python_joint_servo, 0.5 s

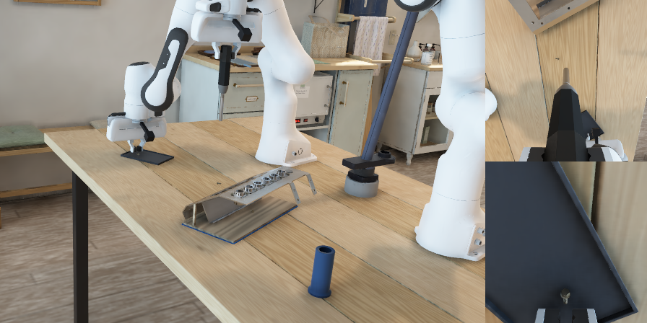R joints -6 27 -14 139 22 17 49, 499 -551 25, 0 0 -100, 100 2 0, 9. L joints 29 17 32 90 -9 74 -31, 411 -179 393, 0 -2 -100, 100 -6 0, 28. Camera 1229 1119 595, -54 -78 -31, -83 55 8
right.servo_j([-0.108, 0.470, -0.237, 2.418, 0.389, 0.289, 0.856])
right.gripper.move(0.009)
left.servo_j([0.508, 0.294, 0.563, 1.577, -0.156, 1.299, -0.543])
left.gripper.move(0.028)

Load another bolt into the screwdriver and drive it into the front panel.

right.servo_j([-0.117, 0.480, -0.224, 2.423, 0.400, 0.262, 0.847])
left.servo_j([0.508, 0.294, 0.563, 1.575, -0.155, 1.301, -0.544])
left.gripper.move(0.000)
